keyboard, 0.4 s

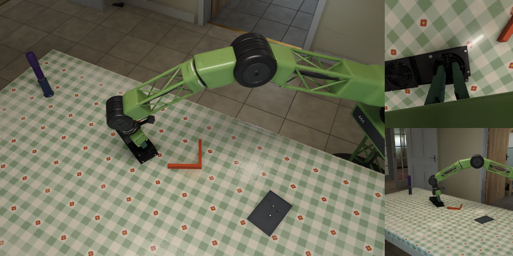R -193 1046 753, 20 97 16, 63 0 -78, 17. Base. Camera 1084, 0 78 63, 100 0 0

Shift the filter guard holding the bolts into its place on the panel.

> x17
